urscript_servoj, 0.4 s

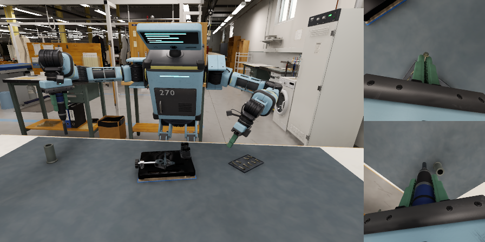R joints 112 62 -65 83 85 -110 -40, 526 -467 1028, 0 -1 -100, 86 -51 0, 31. L joints 80 69 -65 109 -83 69 -87, 452 300 842, 3 -44 -90, -87 44 -25, 4. Torso joints 403. Base. Camera 1337 122 1271, -94 -6 -33, -7 100 1
servoj([1.9618, 1.0884, -1.1422, 1.4510, 1.4818, -1.9228, -0.7038]) # right
rq_move(182) # right
servoj([1.4007, 1.2123, -1.1259, 1.9002, -1.4519, 1.1992, -1.5227]) # left
rq_move(246) # left
set_torso([0.403])
set_base([0.000, 0.000, 0.0000])

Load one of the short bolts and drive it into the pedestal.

servoj([2.0229, 1.0258, -1.2371, 1.6696, 1.6022, -1.8986, -0.3938]) # right
rq_move(255) # right
servoj([1.1855, 1.2028, -1.0671, 1.9275, -1.0555, 0.8667, -1.5224]) # left
rq_move(255) # left
set_torso([0.411])
set_base([0.000, 0.000, 0.0001])
